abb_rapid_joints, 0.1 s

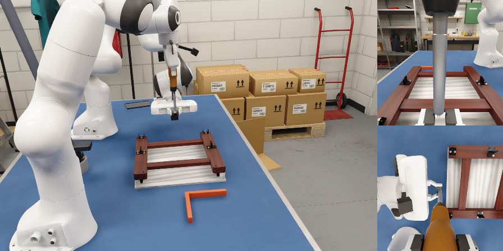R joints 4 26 63 101 -28 67 75, 399 171 319, 5 0 -100, 0 -100 0, 35. L joints -73 48 61 153 62 52 17, 399 177 138, 0 -100 0, -100 0 0, 12. Camera 319 -1138 618, 9 92 -38, 99 -11 -3
T_ROB_R: MoveAbsJ [4.2,26.4,62.6,101.4,-27.8,67.1,74.9], vmax, fine, tool0;
T_ROB_R: g_MoveTo 35.2;
T_ROB_L: MoveAbsJ [-72.5,48.4,61.1,152.5,62.3,52.2,17.1], vmax, fine, tool0;
T_ROB_L: g_MoveTo 11.7;

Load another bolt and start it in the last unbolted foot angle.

T_ROB_R: MoveAbsJ [4.3,26.8,62.5,101.2,-27.7,67.3,74.9], vmax, fine, tool0;
T_ROB_R: g_MoveTo 0.0;
T_ROB_L: MoveAbsJ [-72.7,48.3,61.3,152.6,62.4,52.3,17.2], vmax, fine, tool0;
T_ROB_L: g_MoveTo 11.9;
